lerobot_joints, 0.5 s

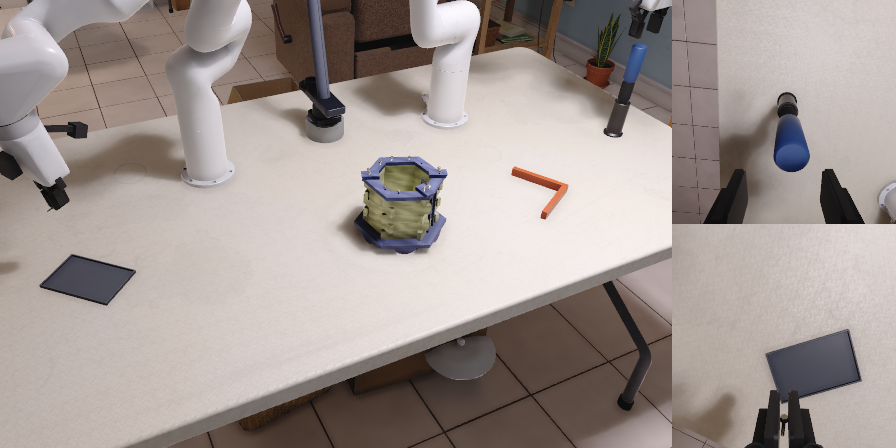R joints 40 29 -104 130 28 70 160, 272 -649 931, -8 14 -99, 87 49 0, 6. L joints -5 -11 -48 116 -8 72 -43, 305 697 1045, 0 0 -100, 10 -99 0, 56. Camera 1307 -566 1572, -72 33 -62, 42 91 0
{"right_j1.pos": 40.2, "right_j2.pos": 28.5, "right_j3.pos": -103.7, "right_j4.pos": 130.0, "right_j5.pos": 28.2, "right_j6.pos": 70.1, "right_j7.pos": 159.9, "right_grip.pos": 7, "left_j1.pos": -5.0, "left_j2.pos": -11.2, "left_j3.pos": -47.5, "left_j4.pos": 115.6, "left_j5.pos": -8.5, "left_j6.pos": 71.8, "left_j7.pos": -43.5, "left_grip.pos": 63}

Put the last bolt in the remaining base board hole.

{"right_j1.pos": 44.6, "right_j2.pos": 30.7, "right_j3.pos": -116.2, "right_j4.pos": 116.2, "right_j5.pos": 24.1, "right_j6.pos": 89.0, "right_j7.pos": 160.3, "right_grip.pos": 0, "left_j1.pos": -5.0, "left_j2.pos": -11.0, "left_j3.pos": -47.6, "left_j4.pos": 115.4, "left_j5.pos": -8.4, "left_j6.pos": 71.9, "left_j7.pos": -43.5, "left_grip.pos": 63}
